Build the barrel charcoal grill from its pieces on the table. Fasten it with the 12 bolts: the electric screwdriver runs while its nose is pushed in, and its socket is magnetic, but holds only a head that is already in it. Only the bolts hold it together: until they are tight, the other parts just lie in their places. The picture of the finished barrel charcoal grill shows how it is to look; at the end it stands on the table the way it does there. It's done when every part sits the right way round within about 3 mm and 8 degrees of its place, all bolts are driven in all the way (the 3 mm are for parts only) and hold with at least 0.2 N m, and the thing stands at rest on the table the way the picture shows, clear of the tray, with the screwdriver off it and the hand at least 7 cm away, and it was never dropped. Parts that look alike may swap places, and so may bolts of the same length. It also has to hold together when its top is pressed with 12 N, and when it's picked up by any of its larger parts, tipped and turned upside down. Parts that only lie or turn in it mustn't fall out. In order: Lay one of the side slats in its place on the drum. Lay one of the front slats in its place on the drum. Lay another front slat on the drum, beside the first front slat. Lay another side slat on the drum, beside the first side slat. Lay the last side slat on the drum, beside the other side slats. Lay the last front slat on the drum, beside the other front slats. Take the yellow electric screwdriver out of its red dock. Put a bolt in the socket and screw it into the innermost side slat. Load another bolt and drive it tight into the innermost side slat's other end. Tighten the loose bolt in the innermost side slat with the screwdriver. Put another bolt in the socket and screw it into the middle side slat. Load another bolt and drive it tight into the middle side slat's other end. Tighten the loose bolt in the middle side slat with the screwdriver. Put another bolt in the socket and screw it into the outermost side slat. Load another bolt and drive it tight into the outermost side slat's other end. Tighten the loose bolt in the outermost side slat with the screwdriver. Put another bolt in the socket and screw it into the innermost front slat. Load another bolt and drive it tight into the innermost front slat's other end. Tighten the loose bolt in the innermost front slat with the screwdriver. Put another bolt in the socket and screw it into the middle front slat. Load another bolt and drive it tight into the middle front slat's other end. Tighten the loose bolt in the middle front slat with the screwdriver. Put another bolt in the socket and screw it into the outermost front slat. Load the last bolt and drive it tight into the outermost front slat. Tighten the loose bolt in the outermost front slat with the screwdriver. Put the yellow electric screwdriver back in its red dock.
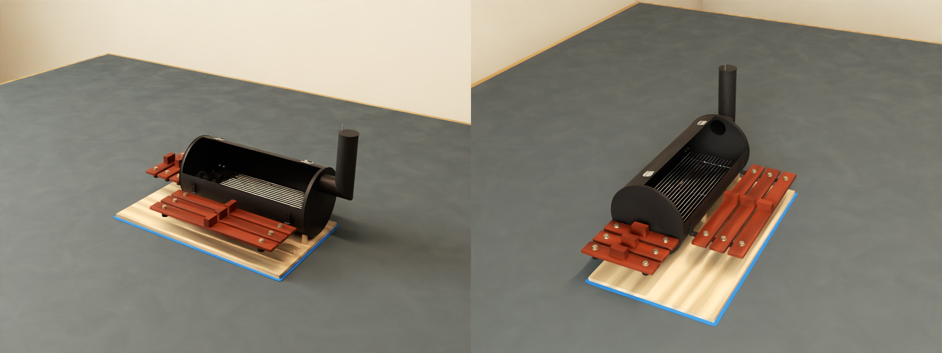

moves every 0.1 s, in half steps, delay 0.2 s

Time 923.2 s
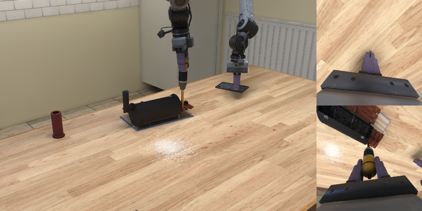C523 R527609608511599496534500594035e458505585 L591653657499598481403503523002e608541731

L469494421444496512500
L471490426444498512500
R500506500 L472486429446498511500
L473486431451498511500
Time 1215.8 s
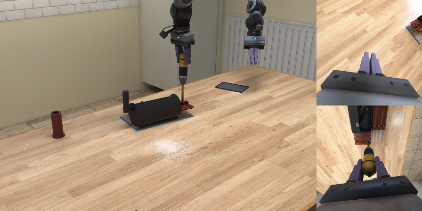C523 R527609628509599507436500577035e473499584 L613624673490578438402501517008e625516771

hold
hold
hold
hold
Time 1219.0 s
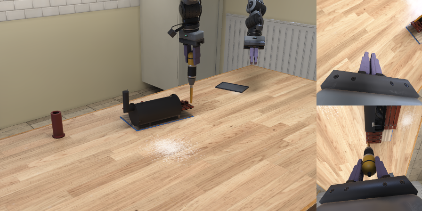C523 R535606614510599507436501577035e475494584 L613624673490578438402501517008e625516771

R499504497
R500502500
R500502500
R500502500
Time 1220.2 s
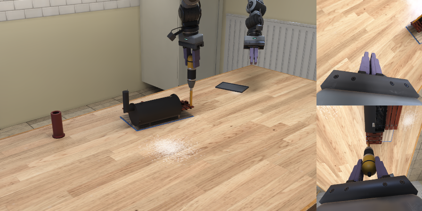C523 R535608614510599507436501577035e474496584 L613624673490578438402501517008e625516771

R506496502
R505496498
R504496495
R500496494
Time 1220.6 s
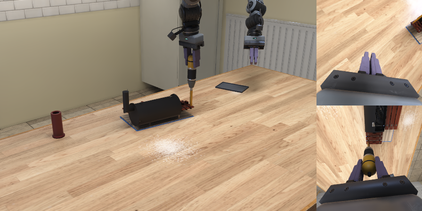C523 R536608614509599507436501577035e476496584 L613624673490578438402501517008e625516771

R497496497
R494496498
R496496500
R499496502
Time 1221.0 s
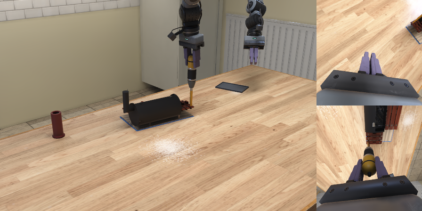C523 R535608614510599507436501577035e475496584 L613624673490578438402501517008e625516771

R501496503
R504496501
R504496500
R501496496
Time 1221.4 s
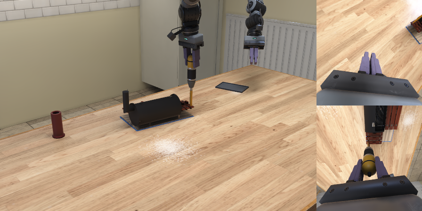C523 R535608614510599507436501577035e475496584 L613624673490578438402501517008e625516771

R500496496500496500500
R499496497500486500500
R500496500500478500500
R499496502498474499500e511488500
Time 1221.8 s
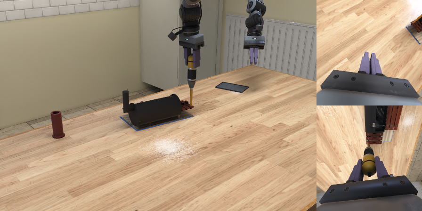C523 R535608614509599508432500574035e475496584 L613624673490578438402501517008e625516771

R499496502498472499500
R500496500500474500500
R500496500500474500500
R498496499500474500500
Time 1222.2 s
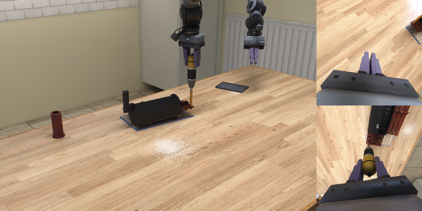C523 R535608614507599509417501556035e478494584 L613624673490578438402501517008e625516770

R500496500500474500500
R500496500500474500500
R500496500500474500500e514488501
R500496500500474500500
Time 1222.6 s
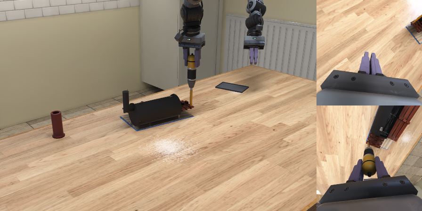C523 R535608614506599510409501541035e479493584 L613624673490578438402501517008e625516770

R499496497500474500500
R498496499500474500500e500504500
R500496500500474500500
R500496500500474500500
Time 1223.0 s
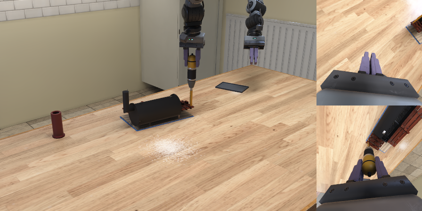C523 R535608614503599511402501519035e481492585 L613624673490578438402501517008e625517771

R500498500500474500500
R500498500500474500500
R498496499500474500500
R498496499500474500500e504502501
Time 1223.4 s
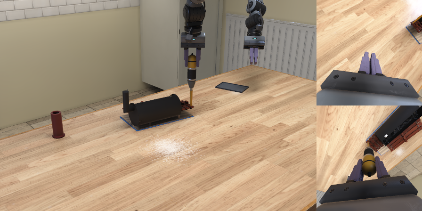C523 R535608614501599512400501501035e483491585 L613624673490578438402501517008e625517771

R500496500500474500500e497510501
R501496498500474500500
R499496497500474500500
R499496497500474500500
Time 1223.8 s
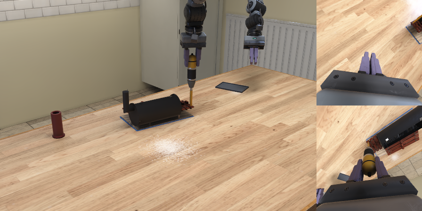C523 R535608614498599512402501479035e484492585 L613624673490578438402501517008e625516771

R500496500500474500500
R500498500500474500500
R500498500500476500500
hold
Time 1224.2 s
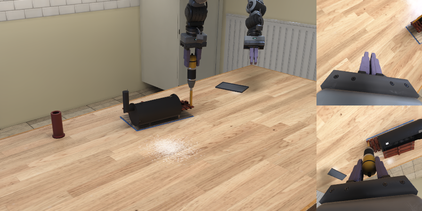C523 R535608613496599511409501460035e486491586 L613624673490578438402501517008e625516771

hold
hold
hold
hold
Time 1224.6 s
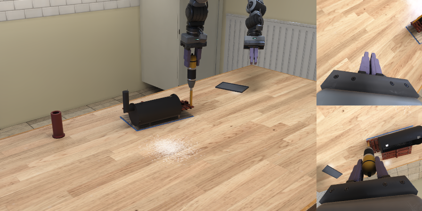C523 R535608613495599511410501457035e487490586 L613624673490578438402501517008e625517771

hold
hold
hold
hold
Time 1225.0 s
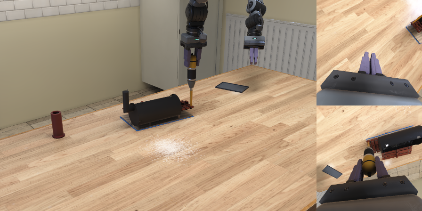C523 R535608613495599511410501457035e487490586 L613624673490578438402501517008e625517771

hold
R500500500
R500502500
R500504500
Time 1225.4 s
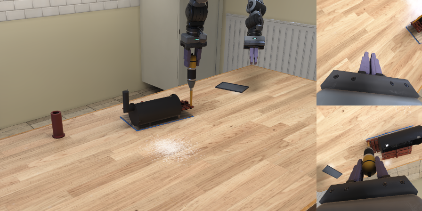C523 R535608613495599511410501457035e487490586 L613624673490578438402501517008e625516771

R499506502
R499506502e494514500
R500506500
Re487518499
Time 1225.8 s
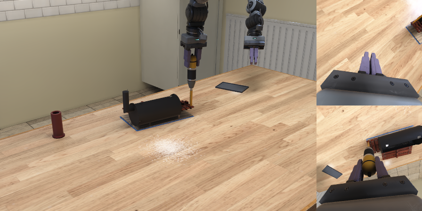C523 R535608613495599511410500457035e487491586 L613624673490578438402501517008e625517771

hold
hold
hold
hold
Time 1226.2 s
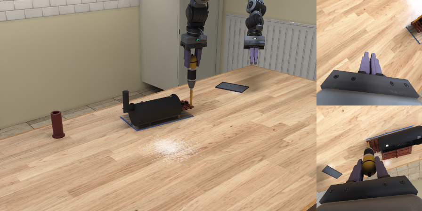C523 R535609613495599511410500457035e486493586 L613624673490578438402501517008e625517771

R499506502
hold
hold
hold
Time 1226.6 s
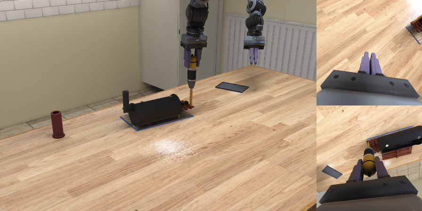C523 R535609613495599511410500457035e486493586 L613624673490578438402501517008e625517771

hold
hold
hold
hold
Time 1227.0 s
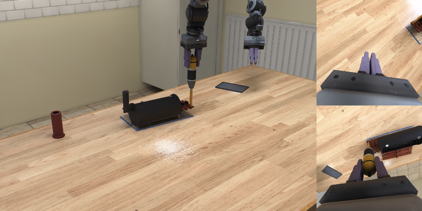C523 R535609613495599511410500457035e486493586 L613624673490578438402501517008e625517771

R498506499
hold
hold
hold
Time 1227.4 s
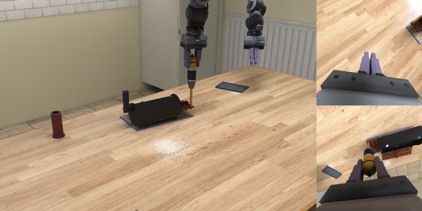C523 R535609613495599511410501456035e485493586 L613624673490578438402501517008e625517771

R499506502
hold
hold
hold
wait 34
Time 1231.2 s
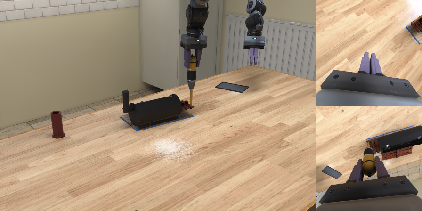C523 R535609613495599511410500457035e486493586 L613624673490578438402501517008e625517771

hold
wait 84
R498504499
R498500499
R499498502
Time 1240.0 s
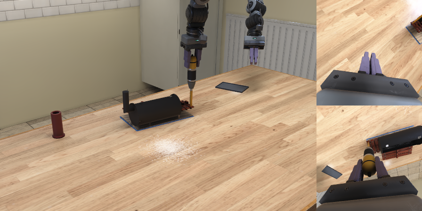C523 R535609613495599511410500457035e485493586 L613624673490578438402501517008e625517771

R499496502
R500492500
R500486500
R494474504
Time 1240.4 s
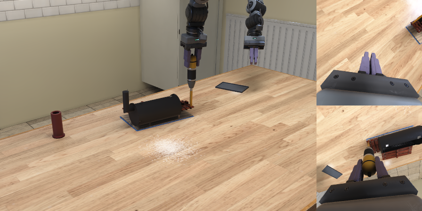C523 R535608614496599510410501457035e485493586 L613624673490578438402501517008e625517771

R478462517502500501500
R456458530504502501500
R430466541506504502500
R415476548507506503500
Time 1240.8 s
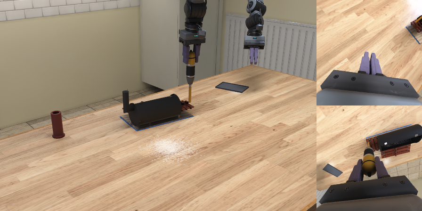C523 R531602616495599512410501457035e480489584 L613624673490578438402502517008e625516771

R406482549507506505500
R403486544507508505500
R402490537509510504500e417496498
R398492531509510504500
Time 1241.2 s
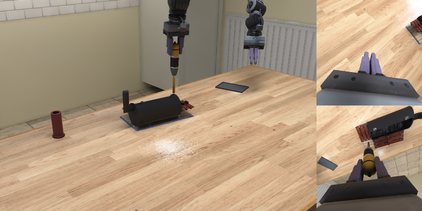C523 R512597626494599516408501461035e464489581 L613624673490578438402501517008e625517771

R397492526507510503500e385512513
R398492520507510503500e369518526
R395492515507510503500
R397492505506512502500
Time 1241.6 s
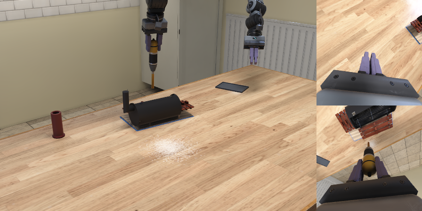C523 R490596633493597523405501469035e439490584 L613624673490578438402501517008e625517771

R399490495504514501500
R398488486504512501500
R397486477502512501500
R401486468500514500500e390468599
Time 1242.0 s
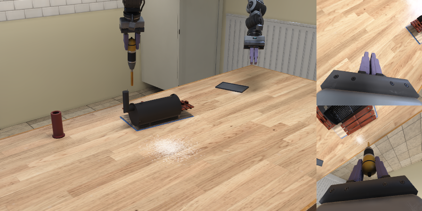C523 R467594633495596527402501478035e409486598 L613624673490578438402501517008e625517771

R404486460500514500500
R408486451497512501500
R413484442496512500500
R418482436494512500500
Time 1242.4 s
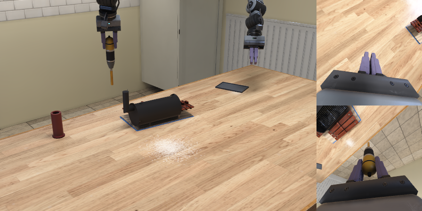C523 R442591623498596527401501489035e388479619 L613624673490578438402501517008e625516771

R423482429493512502500
R427484422493512502500
R432484415493510502500
R437484413491510501500e497500507
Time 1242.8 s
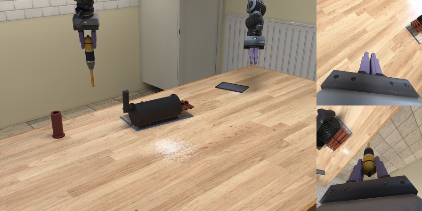C523 R427588610500597523400501497035e382475631 L613624673490578438402501517008e625516771

R443486409491510501500 Le499502502
R449490405491508501500e507506481
R452492404491506501500
R456500403491506501500
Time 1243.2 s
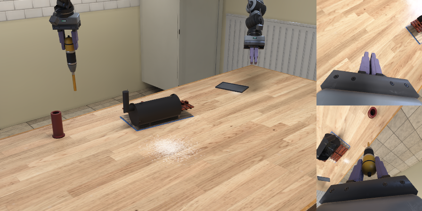C523 R414585591502598518400501505035e382476630 L613624673490578438402501517008e625517771

R465516413493506502500
R478524431e526516456
R489528461
R497524486497500501500
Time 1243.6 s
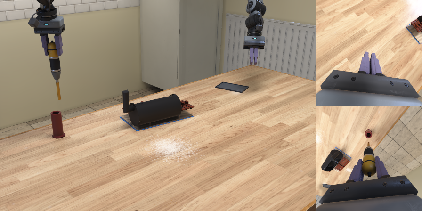C523 R405587571502599513400501509035e388477620 L613624673490578438402501517008e625517771

R499516497
R499508502
R500502500
hold
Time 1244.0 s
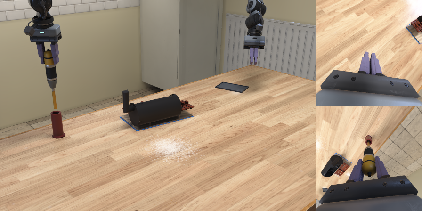C523 R404592568502599511400501509035e389478618 L613624673490578438402501517008e625517771

hold
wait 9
R500498500
R497514501
R497532501
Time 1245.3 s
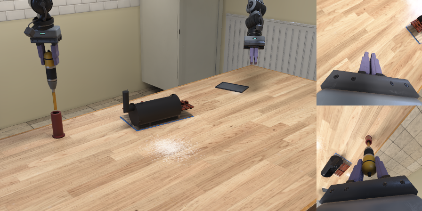C523 R404592568502599511400501509035e389478618 L613624673490578438402501517008e625517771

R500540500
R500540500
R500542500
R498546499
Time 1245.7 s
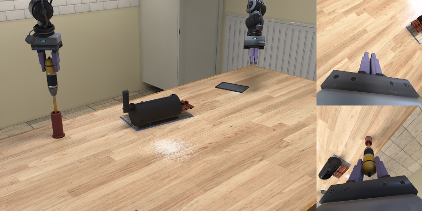C523 R404601568502599511400501509035e392480614 L613624673490578438402502517008e625517771

R498546499
R497544501
R500538500
R501530498
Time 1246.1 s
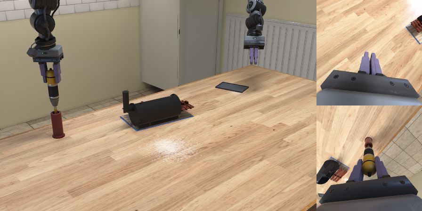C523 R404612568502599511400501509035e398484608 L613624673490578438402502517008e625517771

R498522499
R500516500
R500510500
R500506500
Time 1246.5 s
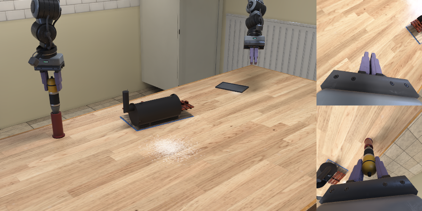C523 R404618568502599511400501509035e401486605 L613624673490578438402502517008e625517771

hold
R499500502
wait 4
R499502502502500501527
hold
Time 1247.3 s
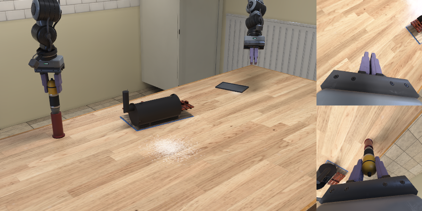C523 R404619568502599511400501509035e401487604 L613624673490578438402501517008e625517771

hold
hold
hold
R501500498
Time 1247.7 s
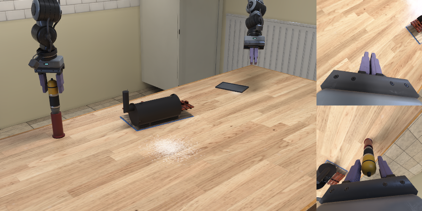C523 R404619568501599511400500509062e402487604 L613624673490578438402501517008e625517771

hold
hold
R500498500
R500490500
R500478500
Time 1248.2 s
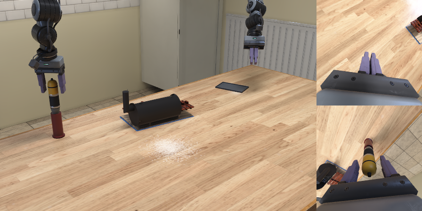C523 R404619568501599512400500509062e402487604 L613624673490578438402501517008e625517771

R498458499
R501442498
R500436500
R500436500
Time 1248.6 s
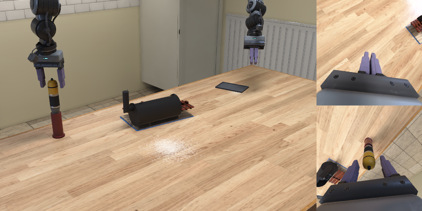C523 R404608568501599511400500509062e397483609 L613624673490578438402501517008e625517771

R500444500
R500456500
R502470501
R502480501
